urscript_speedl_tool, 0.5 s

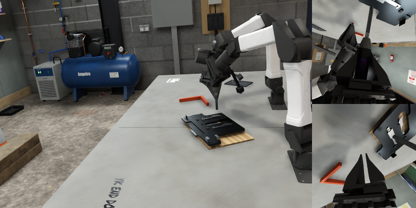R 247 461 1379, -29 93 -23, -27 -30 -91, 11. L 225 363 1277, -33 60 73, -91 1 -41, 30. Camera 540, -3 32 95, 100 10 0

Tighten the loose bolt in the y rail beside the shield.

speedl(in_tool([-0.094, 0.056, 0.050, -0.60, 0.36, 0.17]), a=5) # right
rq_move(218) # right
speedl(in_tool([0.006, 0.126, 0.010, -0.21, 0.03, -0.14]), a=5) # left
rq_move(188) # left
